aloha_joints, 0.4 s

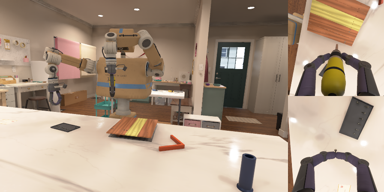R joints 119 49 -118 108 -73 17 141, 380 -326 116, -1 11 -99, 99 12 0, 0, tips 0 -8 130, 0 6 129. L joints 134 -7 -122 72 -73 51 9, 417 85 247, -3 4 -100, 90 43 -2, 25, tips 0 21 145, 0 -20 146. Torso joints 423. Base. Camera 1327 492 378, -96 -23 -16, -24 97 4
[2.340, -0.120, -2.126, 1.253, -1.266, 0.897, 0.150, 0.20, 0.000, 0.021, 0.145, 0.000, -0.020, 0.146, 2.073, 0.860, -2.062, 1.885, -1.268, 0.304, 2.454, 0.00, 0.000, -0.008, 0.130, 0.000, 0.006, 0.129, 0.423, 0.000, 0.000, 0.000]

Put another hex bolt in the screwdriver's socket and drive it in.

[2.386, -0.204, -2.108, 1.208, -1.243, 0.977, 0.523, 0.08, 0.000, -0.003, 0.135, 0.000, 0.013, 0.130, 2.081, 0.859, -2.060, 1.884, -1.275, 0.311, 2.452, 0.00, 0.000, -0.005, 0.128, 0.000, 0.002, 0.127, 0.420, 0.000, 0.000, 0.000]
